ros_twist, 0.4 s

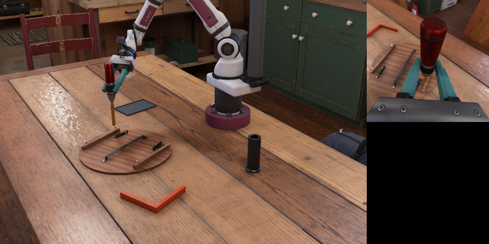R 418 -104 941, 66 54 -52, 64 -77 0, 30. Camera 964 1347 1509, -45 -79 -41, -86 50 -2

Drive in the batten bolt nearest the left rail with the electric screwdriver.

twist: {linear: {x: -0.012, y: -0.006, z: -0.017}, angular: {x: 0.00, y: 0.00, z: 0.00}}
gripper: {position: 0.000}
